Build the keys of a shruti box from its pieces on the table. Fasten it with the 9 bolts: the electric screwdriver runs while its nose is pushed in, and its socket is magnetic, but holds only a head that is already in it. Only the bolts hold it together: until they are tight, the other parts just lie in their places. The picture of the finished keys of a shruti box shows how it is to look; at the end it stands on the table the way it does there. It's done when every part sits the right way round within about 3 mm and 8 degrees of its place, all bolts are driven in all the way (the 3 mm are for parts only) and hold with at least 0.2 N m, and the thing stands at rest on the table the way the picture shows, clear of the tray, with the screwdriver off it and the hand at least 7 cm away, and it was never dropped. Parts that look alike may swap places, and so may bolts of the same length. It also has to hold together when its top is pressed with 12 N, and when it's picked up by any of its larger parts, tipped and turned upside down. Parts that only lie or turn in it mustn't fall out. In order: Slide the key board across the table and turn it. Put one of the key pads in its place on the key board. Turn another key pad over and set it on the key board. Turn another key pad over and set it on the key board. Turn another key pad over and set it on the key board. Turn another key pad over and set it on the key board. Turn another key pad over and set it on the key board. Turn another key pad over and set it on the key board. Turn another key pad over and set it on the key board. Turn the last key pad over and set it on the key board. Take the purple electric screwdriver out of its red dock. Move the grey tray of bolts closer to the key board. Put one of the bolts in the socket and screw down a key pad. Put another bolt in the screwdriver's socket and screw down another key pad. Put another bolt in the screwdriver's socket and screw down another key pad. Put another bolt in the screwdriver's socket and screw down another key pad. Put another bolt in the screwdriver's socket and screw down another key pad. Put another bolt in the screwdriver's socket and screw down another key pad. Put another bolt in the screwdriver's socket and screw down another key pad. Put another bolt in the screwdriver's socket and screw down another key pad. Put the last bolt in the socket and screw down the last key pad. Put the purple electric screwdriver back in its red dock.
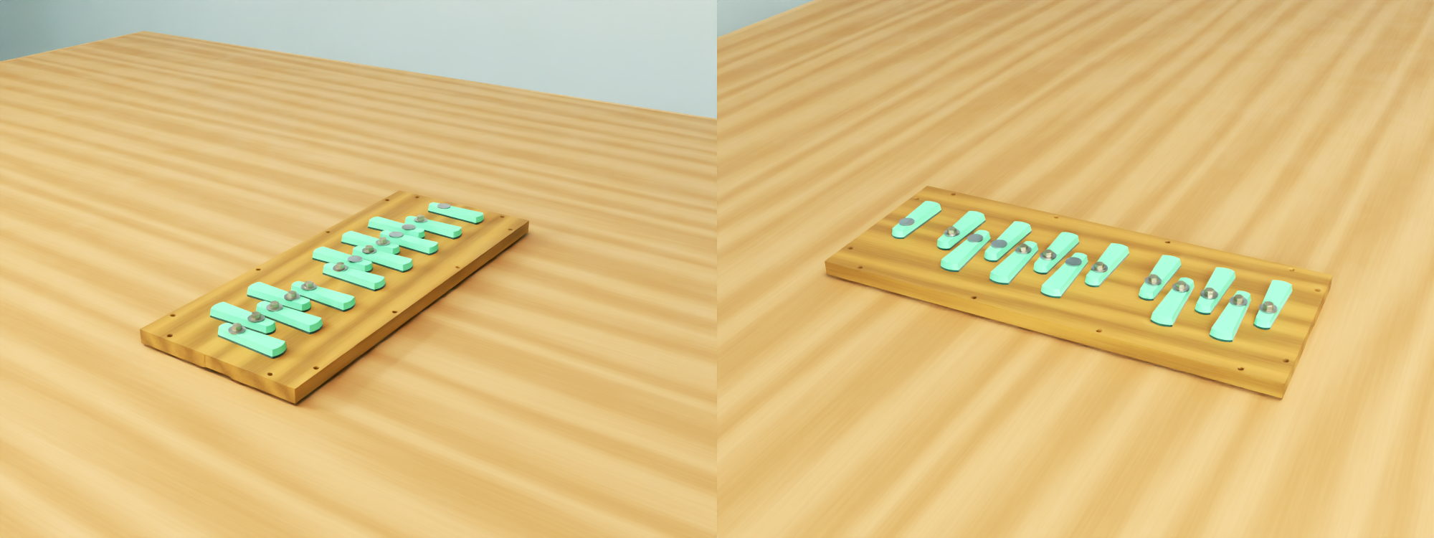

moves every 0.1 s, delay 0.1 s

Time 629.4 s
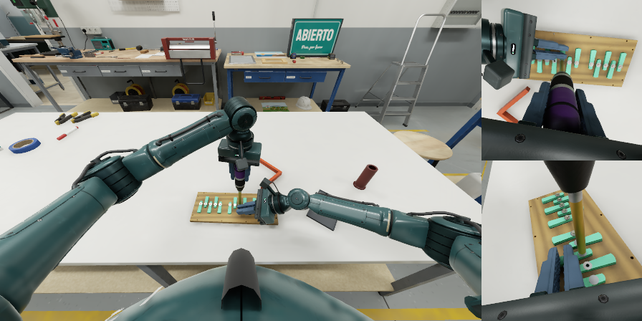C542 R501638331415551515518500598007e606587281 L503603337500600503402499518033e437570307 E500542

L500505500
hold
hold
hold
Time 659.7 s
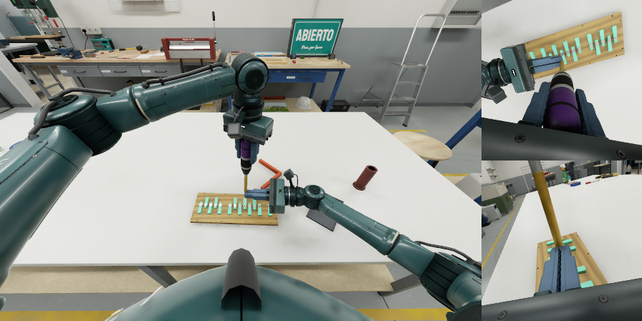C542 R507622337403515517517500599002e604599268 L508582337501600502415500553033e438541311 E500542

hold
hold
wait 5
R500500500500500500514
R500500500500500500507
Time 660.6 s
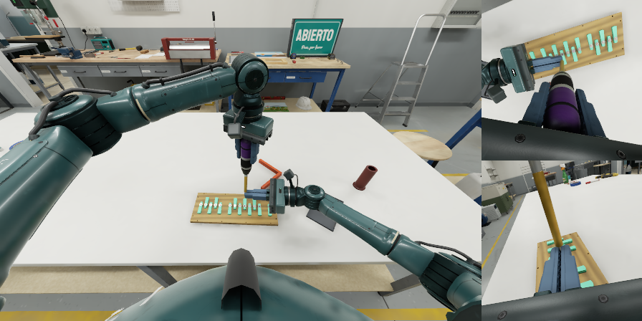C542 R507623337403515517517500599002e604599268 L508582337501600502415500553033e438541311 E500542

hold
hold
hold
R504501499
R507502499500500499500
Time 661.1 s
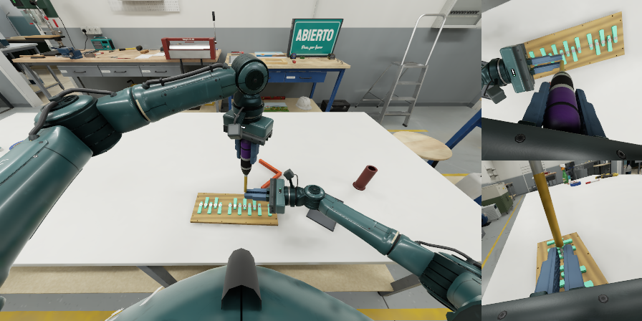C542 R507623337403515517517500599007e604599268 L508582337501600502415499553033e438541311 E500542

R507508502499500494500
R504514506498500488500
R499521511497500483500
R495525514496500479500
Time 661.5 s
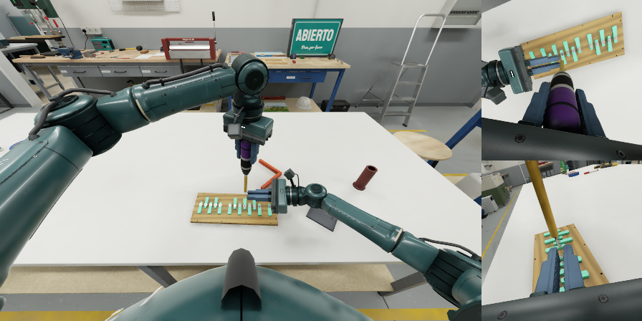C542 R510627339405527516517500599007e606594273 L508582337501600502415499553033e438541311 E500542

R493523512497500481500 L500503500500497500500
R494519509498500486500 L500508500500494500500
R496515504499500492500 L500514500500489500500
R498511502 L500519501500484500500
